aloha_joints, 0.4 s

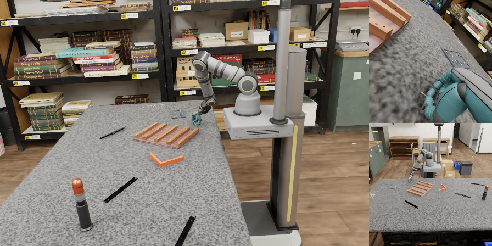R joints 13 59 -38 124 -33 -41 61, 326 -299 -2, 8 7 -99, 63 -77 0, 0, tips 15 33 90, 16 44 91, 5 37 58. Torso joints 572. Base. Camera 391 1571 743, 0 -93 -36, -100 2 -6
[0.235, 1.029, -0.663, 2.164, -0.568, -0.723, 1.070, 0.00, 0.015, 0.033, 0.090, 0.016, 0.044, 0.091, 0.005, 0.037, 0.058, 0.572, 0.000, 0.000, 0.000]

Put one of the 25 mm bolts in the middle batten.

[0.232, 1.002, -0.671, 2.178, -0.585, -0.714, 1.073, 0.00, 0.015, 0.034, 0.089, 0.016, 0.042, 0.091, 0.005, 0.037, 0.058, 0.572, 0.000, 0.000, 0.000]
